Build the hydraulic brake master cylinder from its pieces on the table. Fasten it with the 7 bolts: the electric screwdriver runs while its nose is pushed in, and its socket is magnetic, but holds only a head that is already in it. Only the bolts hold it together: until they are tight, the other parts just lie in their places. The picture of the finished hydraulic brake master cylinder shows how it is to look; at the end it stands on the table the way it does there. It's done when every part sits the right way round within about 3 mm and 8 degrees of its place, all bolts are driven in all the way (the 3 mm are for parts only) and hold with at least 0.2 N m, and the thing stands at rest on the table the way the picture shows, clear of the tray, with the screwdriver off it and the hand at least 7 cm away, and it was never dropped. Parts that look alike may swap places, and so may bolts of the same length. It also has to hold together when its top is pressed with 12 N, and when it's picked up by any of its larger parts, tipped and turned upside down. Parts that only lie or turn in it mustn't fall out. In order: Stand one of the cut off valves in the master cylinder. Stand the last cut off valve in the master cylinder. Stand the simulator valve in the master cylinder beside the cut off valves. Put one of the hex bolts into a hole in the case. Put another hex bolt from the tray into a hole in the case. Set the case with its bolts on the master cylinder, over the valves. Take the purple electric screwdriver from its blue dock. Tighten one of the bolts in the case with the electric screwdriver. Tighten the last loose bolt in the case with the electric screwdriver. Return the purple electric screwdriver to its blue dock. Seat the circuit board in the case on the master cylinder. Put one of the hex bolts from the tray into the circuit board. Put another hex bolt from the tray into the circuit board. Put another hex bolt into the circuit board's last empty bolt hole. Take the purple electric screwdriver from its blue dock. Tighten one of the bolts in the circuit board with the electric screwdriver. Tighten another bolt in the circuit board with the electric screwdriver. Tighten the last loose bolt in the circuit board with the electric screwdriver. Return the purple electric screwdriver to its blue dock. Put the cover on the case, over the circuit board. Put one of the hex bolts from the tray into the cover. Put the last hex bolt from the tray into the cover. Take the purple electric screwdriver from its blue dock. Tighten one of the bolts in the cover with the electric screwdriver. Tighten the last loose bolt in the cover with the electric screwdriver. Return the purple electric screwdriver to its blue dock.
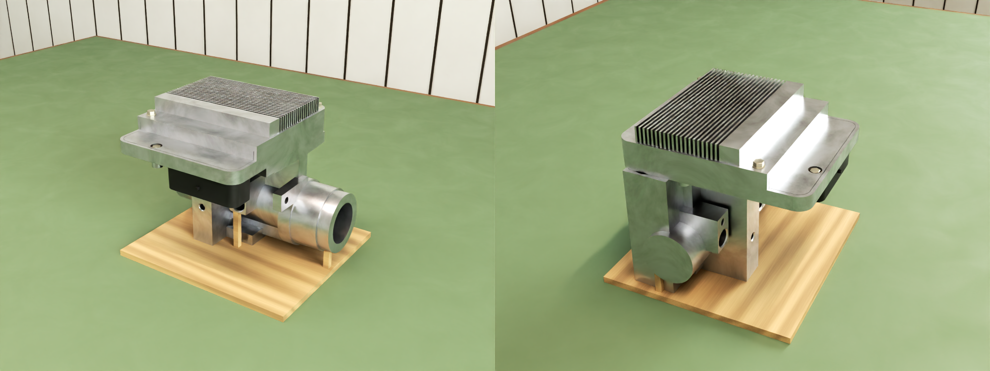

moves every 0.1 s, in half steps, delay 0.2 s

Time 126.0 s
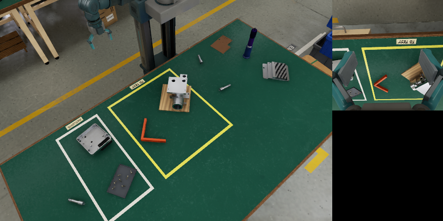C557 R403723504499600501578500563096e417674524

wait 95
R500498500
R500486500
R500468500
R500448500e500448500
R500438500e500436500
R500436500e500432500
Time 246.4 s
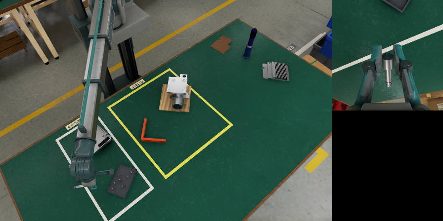C557 R407775333489599501525504403018e411718356

R541482561507454515500
R541482561507456517500
R543480561507456517500
R543482561507456517500
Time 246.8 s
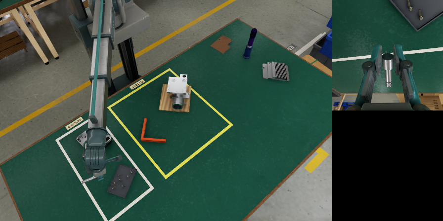C557 R414773343480598501548511413018e421717366

R543482561507454517500
R541484561508454519500
R543484561510454518500
R542484559510456518500
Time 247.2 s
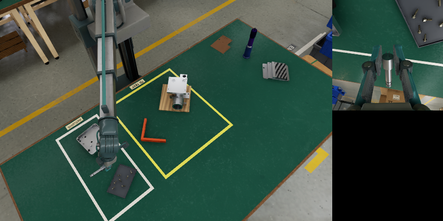C557 R420770352472596499565519426018e432715377

R542484559510456518500
R540484559510456518500
R540484559510456518500
R538484560510458518500
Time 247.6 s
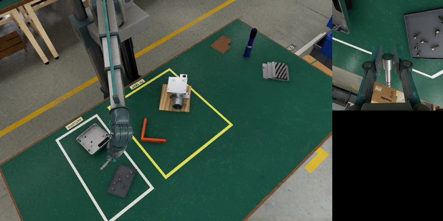C557 R427768363462592495580531448018e442715388

R540486559510458520500
R538486560510458520500
R536484560512456520500
R537484562512456520500
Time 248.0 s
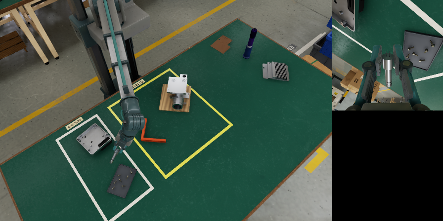C557 R434765372454588490586542471018e451714400

R537484562512458520500
R541484561511458522500
R543482561511458522500
R544482561511458524500
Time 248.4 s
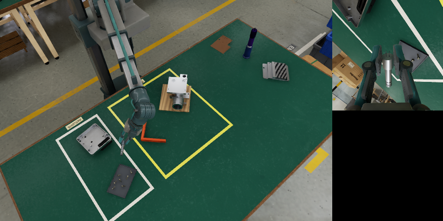C557 R440763382447583484585553495018e459714413

R543480561513458524500
R543482561513460524500
R541480563513460524500
R541482563511460524500
